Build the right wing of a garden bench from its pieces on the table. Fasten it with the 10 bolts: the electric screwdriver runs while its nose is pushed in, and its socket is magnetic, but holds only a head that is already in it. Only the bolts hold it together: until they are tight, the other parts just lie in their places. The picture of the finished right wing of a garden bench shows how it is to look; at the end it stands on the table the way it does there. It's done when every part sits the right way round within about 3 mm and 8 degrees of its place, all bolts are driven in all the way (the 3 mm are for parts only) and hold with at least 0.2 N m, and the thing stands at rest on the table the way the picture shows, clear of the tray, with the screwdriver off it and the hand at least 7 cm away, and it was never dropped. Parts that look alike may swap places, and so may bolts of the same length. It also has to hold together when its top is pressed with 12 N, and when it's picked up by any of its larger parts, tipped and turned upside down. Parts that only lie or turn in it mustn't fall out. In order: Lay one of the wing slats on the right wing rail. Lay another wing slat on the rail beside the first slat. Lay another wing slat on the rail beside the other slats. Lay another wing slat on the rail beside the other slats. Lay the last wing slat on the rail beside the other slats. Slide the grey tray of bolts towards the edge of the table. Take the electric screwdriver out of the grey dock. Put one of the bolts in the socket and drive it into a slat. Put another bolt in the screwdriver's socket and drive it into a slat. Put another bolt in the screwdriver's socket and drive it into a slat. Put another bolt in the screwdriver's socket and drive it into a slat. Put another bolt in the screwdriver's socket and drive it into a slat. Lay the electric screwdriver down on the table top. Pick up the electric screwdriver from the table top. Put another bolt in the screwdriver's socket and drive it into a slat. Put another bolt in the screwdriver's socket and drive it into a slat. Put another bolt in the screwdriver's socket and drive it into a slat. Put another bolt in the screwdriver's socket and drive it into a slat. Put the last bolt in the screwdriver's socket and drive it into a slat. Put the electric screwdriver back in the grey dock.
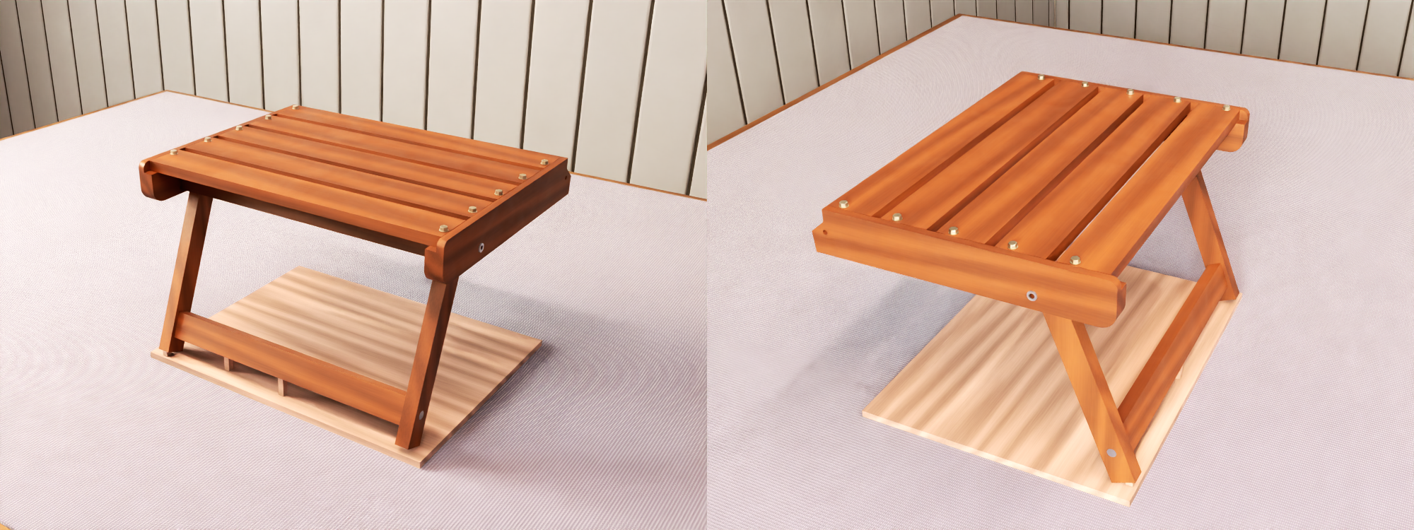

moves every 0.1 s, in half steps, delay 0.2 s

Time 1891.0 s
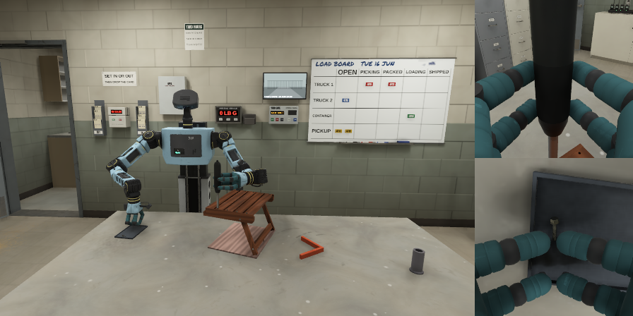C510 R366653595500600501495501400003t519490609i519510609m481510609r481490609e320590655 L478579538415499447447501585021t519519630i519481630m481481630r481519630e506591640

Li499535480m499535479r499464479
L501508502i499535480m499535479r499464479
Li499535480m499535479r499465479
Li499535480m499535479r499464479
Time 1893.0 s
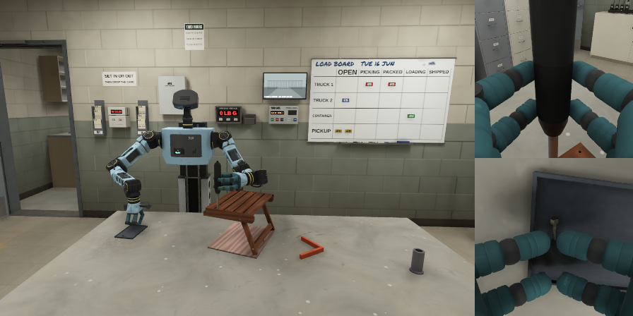C510 R366653595500600501495501400003t519490609i519510609m481510609r481490609e320590655 L479580538415500447447501585021t519519630i519481630m481481630r481519630e506591640

Li499535480m499535479r499464479
Li499535480m499535479r499464479
Li499535480m499535479r499464479
L501506502i499535480m499535479r499464479
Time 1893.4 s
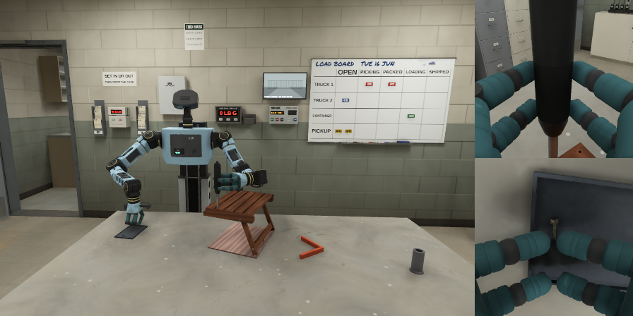C510 R366653595500600501495501400003t519490609i519510609m481510609r481490609e320590655 L478580538415500447447501585021t519519630i519481630m481481630r481519630e506591640

Li499535480m499535479r499464479
Li499535480m499535479r499464479
Li499535480m499535479r499464479
Li499535480m499535479r499464479
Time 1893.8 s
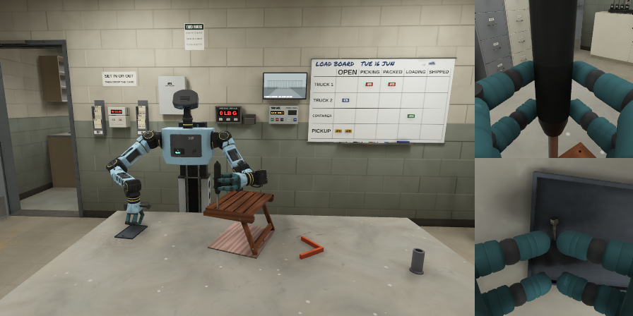C510 R366653595500600501495501400003t519490609i519510609m481510609r481490609e320590655 L478580538415500447447501585021t519519630i519481630m481481630r481519630e506591640

Li499535480m499535479r499464479
Li499535480m499535479r499464479
L501508502i499535480m499535479r499464479
Li499535480m499535479r499464479
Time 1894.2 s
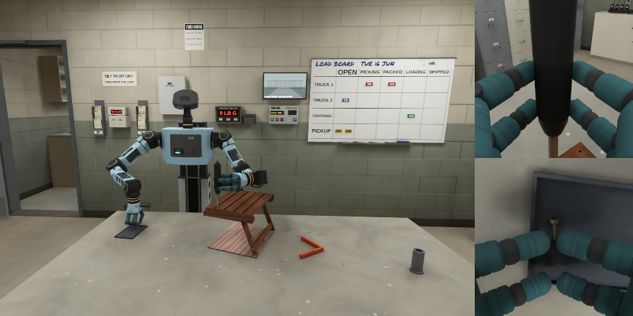C510 R366653595500600501495501400003t519490609i519510609m481510609r481490609e320590655 L478580538415500447447500585021t519519630i519481630m481481630r481519630e506591640

Li499535480m499535479r499464479
L499506503t500476489i499532482m499533481r499462477
Li499532482m499533481r499462477
Li499533482m499533481r499463478
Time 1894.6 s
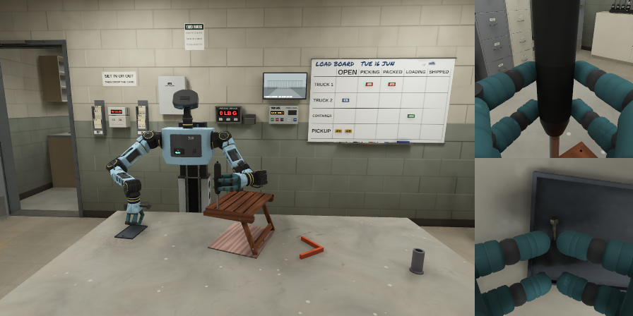C510 R366653595500600501495501400003t519490609i519510609m481510609r481490609e320590655 L479580538415499447447501585021t519520631i519482629m481482629r481520631e506591641

Li499533482m499534481r499463478
Li499533481m499534481r499463478
Li499534481m499534481r499463478
Li499534481m499534480r499463478
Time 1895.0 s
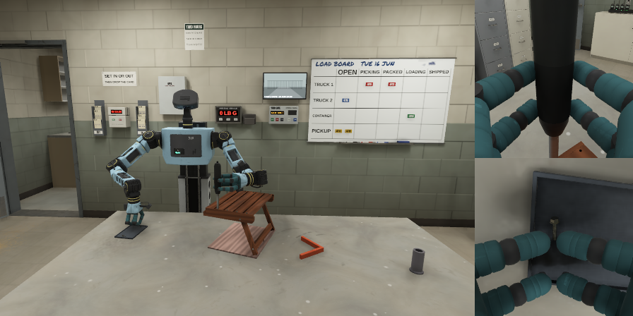C510 R366653595500600501495501400003t519490609i519510609m481510609r481490609e320590655 L479580538415500447447501585021t519519630i519482629m481482629r481520630e506591640

Li499534481m499534480r499463478
L499484503i499534481m499534480r499463478
L498438501i499534481m499534480r499463478
L498416501i499534481m499534480r499463478e518476490
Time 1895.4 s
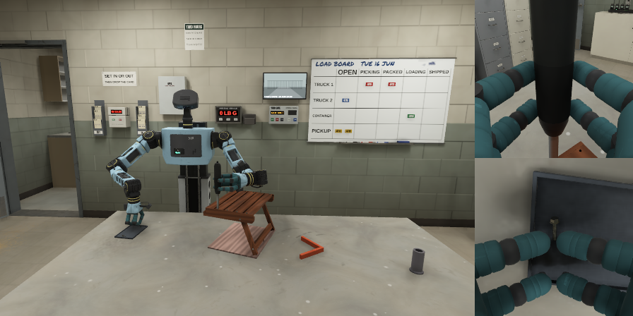C510 R366653595500600501495501400003t519490609i519510609m481510609r481490609e320590655 L479580538415500447447501585021t519519630i519482629m481482630r481519630e506591640

L498426505i499534481m499534480r499463478
Li499534481m499534480r499463478
L499486507i499534481m499534480r499463478
Li499534481m499534480r499463478
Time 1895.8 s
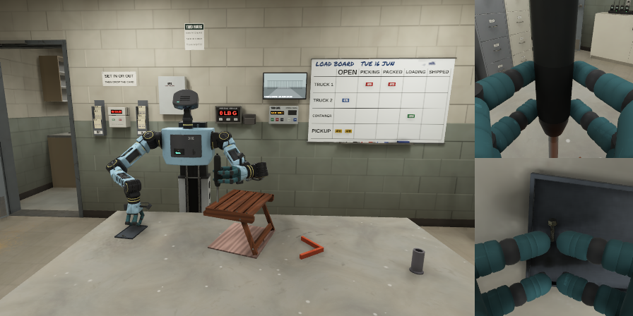C510 R366653594500600501495501400003t519490609i519510609m481510609r481490609e320590655 L478569538415500447447500585021t519519630i519482629m481482630r481519630e508588640

Li499534481m499534481r499463478
Li499534481m499534481r499463478
Li499534481m499534481r499463478
Li499534481m499534480r499463478
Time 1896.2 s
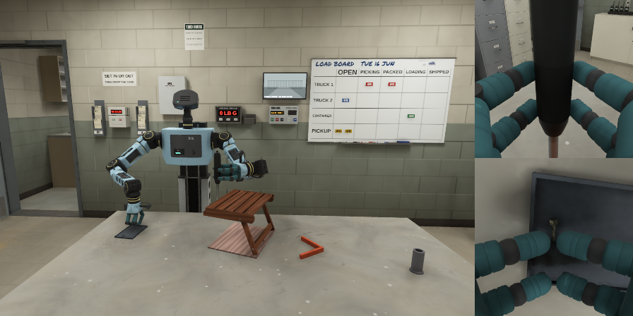C510 R366653594500600501495501400003t519490609i519510609m481510609r481490609e320590655 L478569538415500447447500585021t519519630i519482629m481482630r481519630e508588640

Li499534481m499534480r499463478
Li499534481m499534480r499463478
Li499534481m499534480r499463478
Li499534481m499534480r499463478
Li499534481m499534481r499463478
Li499534481m499534481r499463478
Li499534481m499534481r499463478
Li499534481m499534481r499463478
Li499534481m499534481r499463478
Li499534481m499534481r499463478
Li499534481m499534480r499463477
Li499534481m499534480r499463477
Li499534481m499534481r499463478
Li499534481m499535481r499464478
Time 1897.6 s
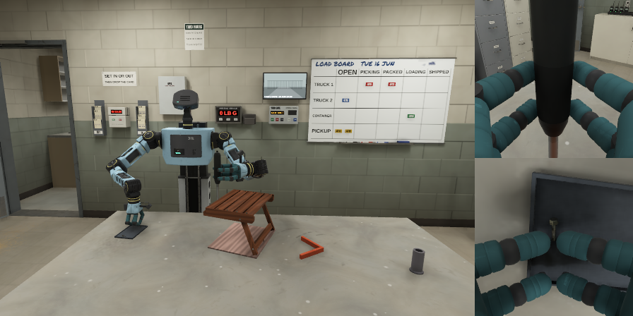C510 R366653594500600501495501400003t519490609i519510609m481510609r481490609e320590655 L478569538415500447447500585021t519519630i519482630m481481630r481519630e508588640

Li499534481m499535480r499464478
Li499534481m499535480r499464478
Li499534481m499535480r499464478
Li499534481m499535480r499464478
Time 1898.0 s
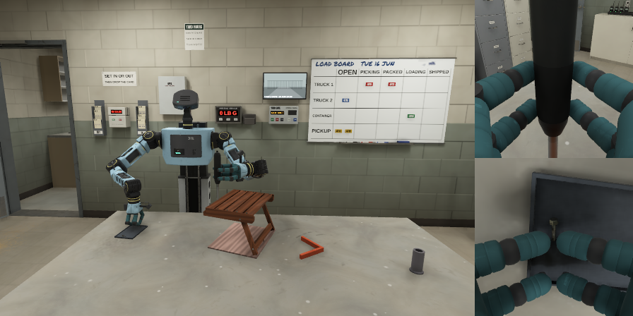C510 R366653594500600501495501400003t519490609i519510609m481510609r481490609e320590655 L478569538415500447447500585021t519519630i519481630m481481630r481519630e508588640

Li499534481m499535480r499464478
Li499534481m499535480r499464478
Li499534481m499535480r499464478
Li499534481m499535480r499464478
Li499534481m499535480r499464478
Li499534481m499535480r499464478
Li499534481m499535480r499464478
Li499534481m499535480r499464478
Li499534481m499535480r499464478
Li499534481m499535480r499464478
Li499534481m499535480r499464478
Li499534481m499535480r499464478
Li499534481m499535480r499464478
Li499534481m499535480r499464478
Li499534481m499535480r499464478
Li499534481m499535480r499464478
Li499534481m499535480r499464478
Li499534481m499535480r499464478
Li499534481m499535480r499464478
Li499534481m499535480r499464478
Li499534481m499535480r499464478
Li499534481m499535480r499464478
Li499534481m499535480r499464478
Li499534481m499535480r499464478
Li499534481m499535480r499464478
Li499534481m499535480r499464478
Li499534481m499535480r499464478
Li499534481m499535480r499464478
Li499534481m499535480r499464478
Li499534481m499535480r499464478
Li499534481m499535480r499464478
Li499534481m499535480r499464478
Li499534481m499535480r499464478
Li499534481m499535480r499464478
Li499534481m499535480r499464478
Li499534481m499535480r499464478
Li499534481m499535480r499464478
Li499534481m499535480r499464478
Li499534481m499535480r499464478
Li499534481m499535480r499464478
Li499534481m499535480r499464478
Li499534481m499535480r499464478
Li499534481m499535480r499464478
Li499534481m499535480r499464478
Li499534481m499535480r499464478
Li499534481m499535480r499464478
Li499534481m499535480r499464478
Li499534481m499535480r499464478
Li499534481m499535480r499464478
R503498503499500498500 Li499534481m499535480r499464478
R507498501498500496500 Li499534481m499535480r499464478
R516498502497500493500 Li499534481m499535480r499464478
R524498501498500490500 Li499534481m499535480r499464478
R529498501499500487500 Li499534481m499535480r499464477
R531498502498500486500 Li499534481m499535480r499464477
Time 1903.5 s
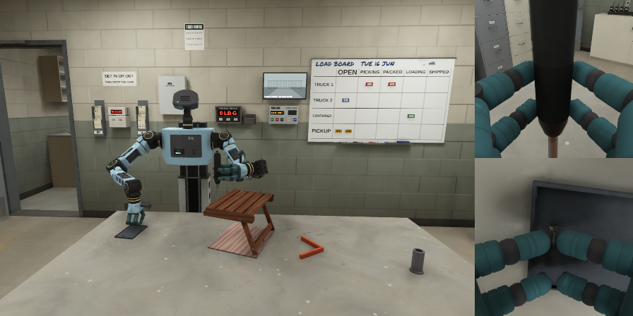C510 R369653594504600500495500400003t519490609i519510609m481510609r481490609e320591656 L478569538415500447447500585021t519519630i519481630m481481630r481519630e508588640

R531500502498500486500 Li499534481m499535480r499464478
R533498501498500484500 Li499534481m499535480r499464478
R529500501498500486500 Li499534481m499535480r499464478
R524500501499500487500 Li499534481m499535480r499464478
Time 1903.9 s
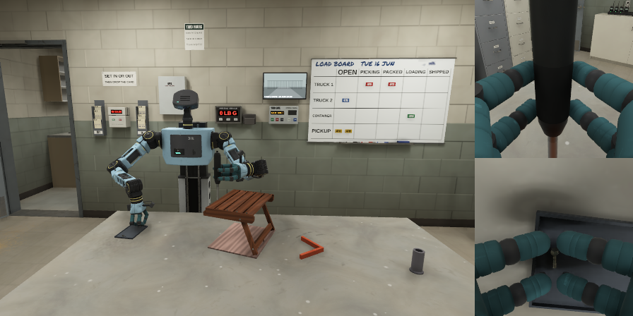C510 R374653594512599499495500400003t519490609i519510609m481510609r481490609e321592656 L478569538415500447447500585021t519519630i519481630m481481630r481519630e508588640

R515504500499500492500 Li499534481m499535480r499464478
R509506501 Li499534481m499535480r499464478
R504506500 Li499534481m499535480r499464478
R500504500 Li499534481m499535480r499464478
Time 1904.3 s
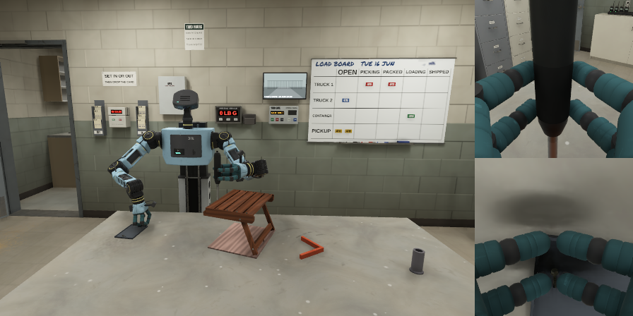C510 R378654594517598499495500400003t519490609i519510609m481510609r481490609e322593656 L478569538415500447447500585021t519519630i519481630m481481630r481519630e508588640

R498502496 Li499534481m499535480r499464478
R498502494 Li499534481m499535480r499464478
R500500494 Li499534481m499535480r499464478
R500500494 Li499534481m499535480r499464478
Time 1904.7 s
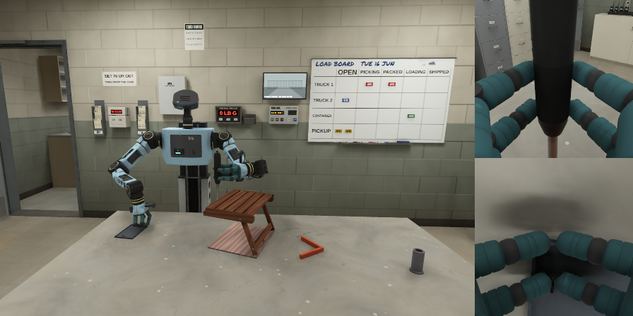C510 R378655593517598499495500400003t519490609i519510609m481510609r481490609e323593656 L478569538415500447447500585021t519519630i519481630m481481630r481519630e508588640

R498498494 Li499534481m499535480r499464478
R498498494 Li499534481m499535480r499464478
R498498494 Li499534481m499535480r499464478
R498498494 Li499534481m499535480r499464478
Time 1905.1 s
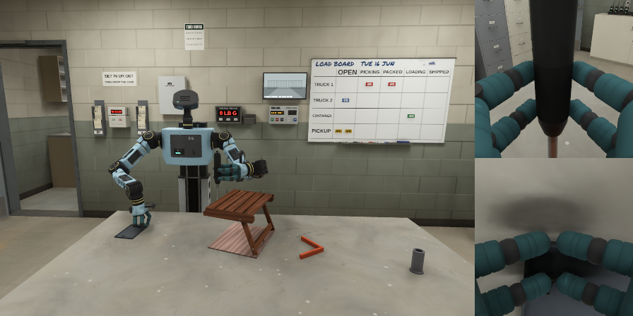C510 R378655592518598499495500400003t519490609i519510609m481510609r481490609e323593655 L478569538415500447447500585021t519519630i519481630m481481630r481519630e508588640

R498494496 Li499534481m499535480r499464478
R498490496 Li499534481m499535480r499464478
R496482500 Li499534481m499535480r499464478
R492476501 Li499534481m499535480r499464478
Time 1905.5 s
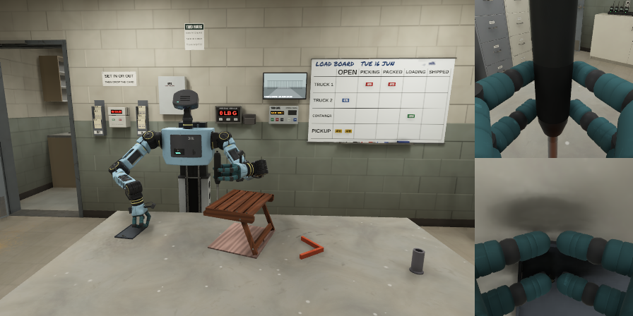C510 R378654591517598499495500400003t519490609i519510609m481510609r481490609e324593654 L478569538415500447447500585021t519519630i519481630m481481630r481519630e508588640

R490474502 Li499534481m499535480r499464478
R488476503 Li499534481m499535480r499464478
R493484503 Li499534481m499535480r499464478
Li499534481m499535480r499464478
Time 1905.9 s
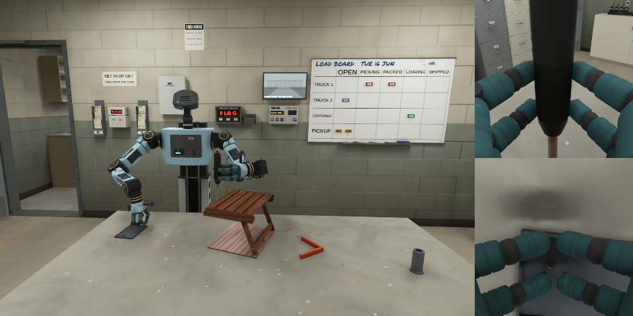C510 R376650590517598498495499400003t519490609i519510609m481510609r481490609e322592654 L478569538415500447447500585021t519519630i519481630m481481630r481519630e508588640

R499496503 Li499534481m499535480r499464478
Li499534481m499535480r499464478
Li499534481m499535480r499464478
Li499534481m499535480r499464478
Li499534481m499535480r499464478
Li499534481m499535480r499464478
Li499534481m499535480r499464478
Li499534481m499535480r499464478
Li499534481m499535480r499464478
Li499534481m499535480r499464478
Li499534481m499535480r499464478
Li499534481m499535480r499464478
Li499534481m499535480r499464478
Li499534481m499535480r499464478
Li499534481m499535480r499464478
Li499534481m499535480r499464478
Li499534481m499535480r499464478
Li499534481m499535480r499464478
Li499534481m499535480r499464478
Li499534481m499535480r499464478
Li499534481m499535480r499464478
Li499534481m499535480r499464478
Li499534481m499535480r499464478
Li499534481m499535480r499464478
Li499534481m499535480r499464478
Li499534481m499535480r499464478
Li499534481m499535480r499464478
Li499534481m499535480r499464478
Li499534481m499535480r499464478
Li499534481m499535480r499464478
Li499534481m499535480r499464478
Li499534481m499535480r499464478
Li499534481m499535480r499464478
Li499534481m499535480r499464478
Li499534481m499535480r499464478
Li499534481m499535480r499464478
Li499534481m499535480r499464478
Li499534481m499535480r499464478
Li499534481m499535480r499464478
Li499534481m499535480r499464478
Li499534481m499535480r499464478
Li499534481m499535480r499464478
Li499534481m499535480r499464478
Li499534481m499535480r499464478
Li499534481m499535480r499464478
Li499534481m499535480r499464478
R495500504500502500500 Li499534481m499535480r499464478
R493502505501506502500 Li499534481m499535480r499464478
R486504508502514506500 Lt500478491i499534481m499535480r499464478
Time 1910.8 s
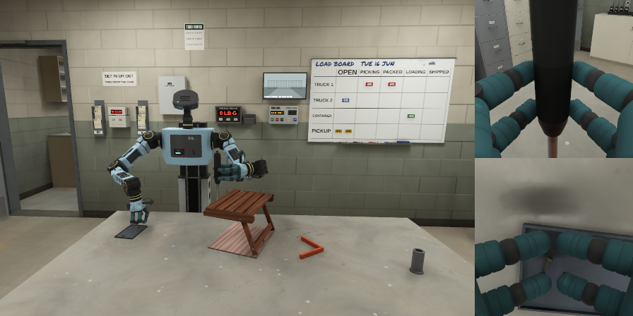C510 R376649590517598499495499400003t519490609i519510609m481510609r481490609e322591654 L478569538415500447447500585021t519519630i519481630m481481630r481519630e508588640

R480508510502522510500 Li499534481m499535480r499464478
R473510513504530514500 Li499534481m499535480r499464478
R469512515504534516500 Li499534481m499535480r499464478
R468512516504534516500e496496502 Li499534481m499535480r499464478
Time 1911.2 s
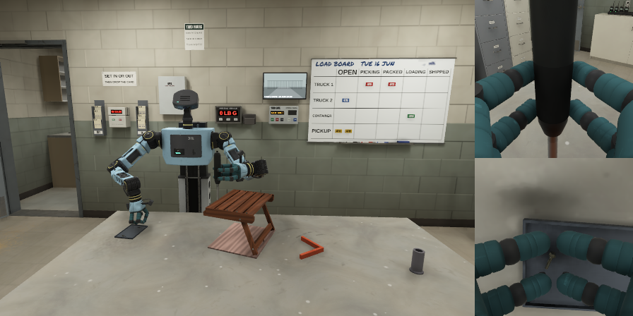C510 R373650591514599498486500401003t519490609i519510609m481510609r481490609e321592655 L478569538415500447447500585021t519519630i519481630m481481630r481519630e508588640

R469512515504534516500 Li499534481m499535480r499464478
R475510513504528514500 Li499534481m499535480r499464478
R482506510503522512500 Li499534481m499535480r499464478
R490504506 Li499534481m499535480r499464478
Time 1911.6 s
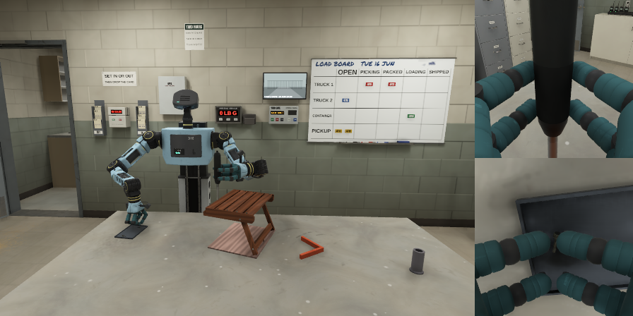C510 R368653594504600499466501406003t519490609i519510609m481510609r481490609e320591656 L478569538415500447447500585021t519519630i519481630m481481630r481519630e508588640

R495500504502506504500 Li499534481m499535480r499464478
R497500503 Li499534481m499535480r499464478
Li499534481m499535480r499464478
Li499534481m499535480r499464478
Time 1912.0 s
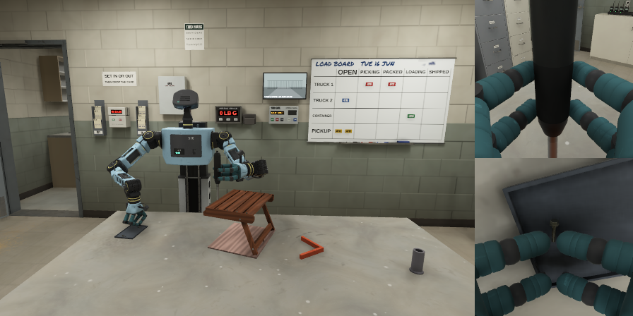C510 R366653594500600500459500409003t519490609i519510609m481510609r481490609e321591656 L478569538415500447447500585021t519519630i519481630m481481630r481519630e508588640

Li499534481m499535480r499464478
Li499534481m499535480r499464478
Li499534481m499535480r499464478
Li499534481m499535480r499464478
Li499534481m499535480r499464478
Li499534481m499535480r499464478
Li499534481m499535480r499464478
Li499534481m499535480r499464478
Li499534481m499535480r499464478
Li499534481m499535480r499464478
Li499534481m499535480r499464478
Li499534481m499535480r499464478
Li499534481m499535480r499464478
Li499534481m499535480r499464478
Li499534481m499535480r499464478
Li499534481m499535480r499464478
Li499534481m499535480r499464478
Li499534481m499535480r499464478
Li499534481m499535480r499464478
Li499534481m499535480r499464478
Li499534481m499535480r499464478
Li499534481m499535480r499464478
Li499534481m499535480r499464478
Li499534481m499535480r499464478
Li499534481m499535480r499464478
Li499534481m499535480r499464478
Li499534481m499535480r499464478
R499500503500502500500 Li499534481m499535480r499464478
R499504503498506501500 Li499534481m499535480r499464478
R500508504497508499500 Li499534481m499535480r499464478
R502512504497510499500 Li499534481m499535480r499464478
R502514504 Li499534481m499535480r499464478
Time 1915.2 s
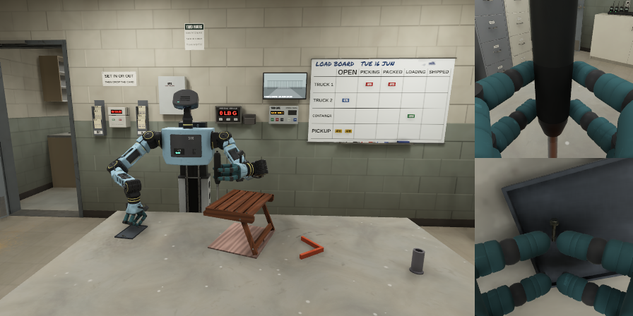C510 R366654594500600501458500409003t519490609i519510609m481510609r481490609e321592656 L478569538415500447447500585021t519519630i519481630m481481630r481519630e508588640

R501512502500504500500 Li499534481m499535480r499464478
R499510503 Li499534481m499535480r499464478
R499508503 Li499534481m499535480r499464478
R499508503 Li499534481m499535480r499464478
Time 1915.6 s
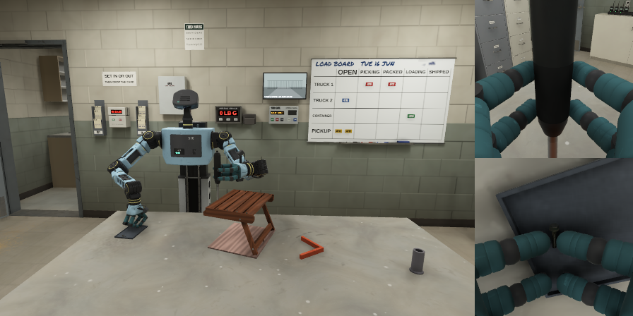C510 R366656595500600500454500411003t519490609i519510609m481510609r481491608e321593657 L478569538415500447447500585021t519519630i519481630m481481630r481519630e508588640

R499508503r500497503 Li499534481m499535480r499464478
R499510503 Li499534481m499535480r499464478
Rr500496505 Li499534481m499535480r499464478
Rt500504501i500496501m500496501r500502504 Li499534481m499535480r499464478
Rr500502503 Li499534481m499535480r499464478
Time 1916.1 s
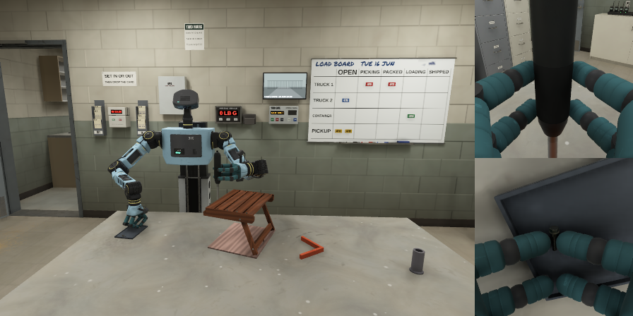C510 R366657595500600500454500411003t519490608i519509608m481509608r481492606e321593657 L478569538415500447447500585021t519519630i519481630m481481630r481519630e508588640

Rt500504501i500496501m500496501r500502503 Li499534481m499535480r499464478
Rt500501499i500497498m500497498r500501499 Li499534481m499535480r499464478
R497510503t500501499m500497498r500502499 Li499534481m499535480r499464478
Rt500502499i500496498m500496498r500503499 Li499534481m499535480r499464478
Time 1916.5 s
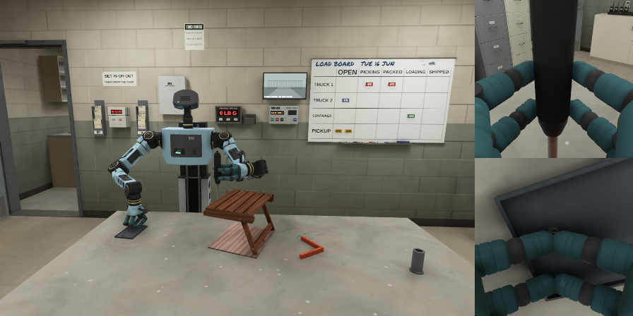C510 R367657594500600500454500411000t519494609i519506609m481507609r481494608e321593657 L479569538415500447447500585021t519519630i519481630m481481630r481519630e508588639

Ri500497499 Li499534481m499535480r499464478
Li499534481m499535480r499464478
Li499534481m499535480r499464478
Li499534481m499535480r499464478
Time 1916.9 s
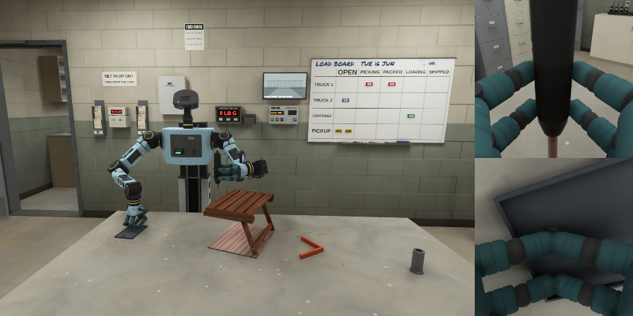C510 R367657594500600500454500411000t519495608i519505607m481506608r481495607e321593657 L479569538415500447447500585021t519519630i519481630m481481630r481519630e508588640

Li499534481m499535480r499464478
R497508503 Li499534481m499535480r499464478
R497506503 Li499534481m499535480r499464478
R497504503 Li499534481m499535480r499464478
R497502503 Li499534481m499535480r499464478
R497500503 Li499534481m499535480r499464478
